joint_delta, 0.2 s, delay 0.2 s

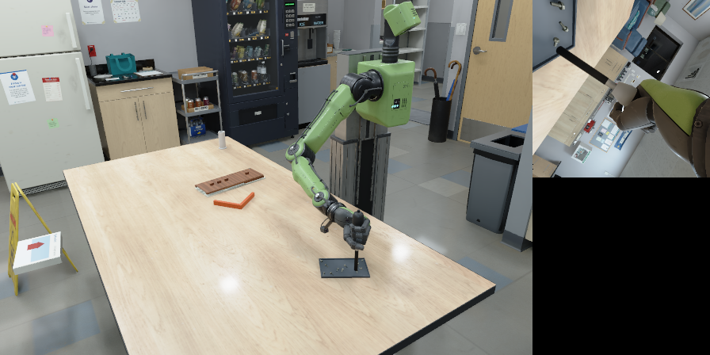R joints -3 48 82 9 -42, 578 -505 146, 81 -59 -4, 59 81 -2, 0, tips 35 63 103, 20 37 69, 5 36 69, -9 32 63. Torso joints 682. Base. Camera 1378 -1099 778, -85 35 -40, 40 92 -4

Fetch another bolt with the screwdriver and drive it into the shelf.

R491496514491498500t499502499i502507488m500510488r499511491 B500500500
